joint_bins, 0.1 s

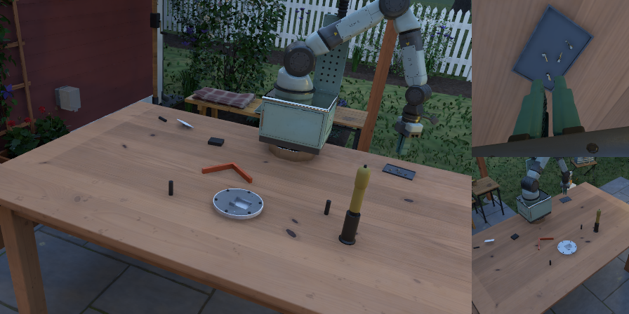R joints -107 47 -15 113 28 24 127, -35 408 94, 0 -1 -100, 83 55 0, 12. Camera 1514 310 696, -84 -31 -44, -38 92 8

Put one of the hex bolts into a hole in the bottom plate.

130 131 131 127 126 125 130 32
